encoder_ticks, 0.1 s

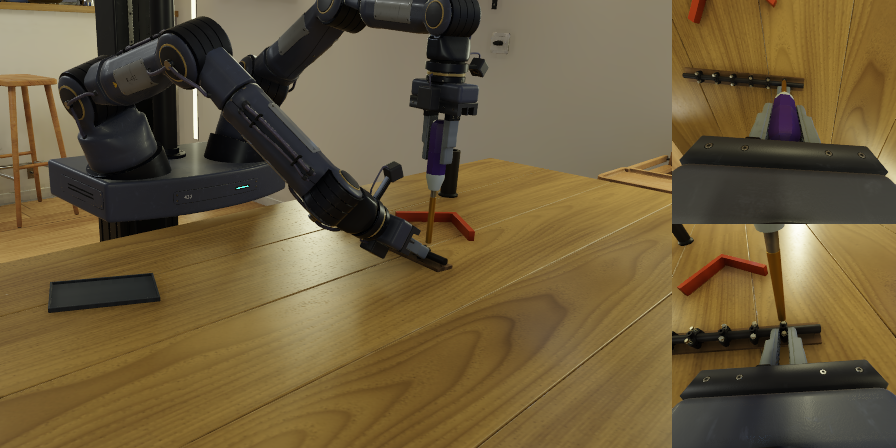R joints -6 75 -2 58 56 48 64, 645 75 24, 14 84 -53, 99 -16 0, 11. L joints -17 61 -8 36 -12 88 -86, 650 102 190, -1 -1 -100, 99 -16 -1, 31. Torso joints 456. Base. Camera 1265 -798 397, -65 70 -30, 72 69 5
1980,2903,2028,2710,2680,2595,2776,11,1857,2747,1956,2454,1907,3045,1072,31,456,0,0,2048

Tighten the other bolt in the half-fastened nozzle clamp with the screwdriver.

1977,2900,2025,2714,2677,2592,2779,26,1856,2746,1956,2445,1907,3054,1071,0,456,0,0,2048
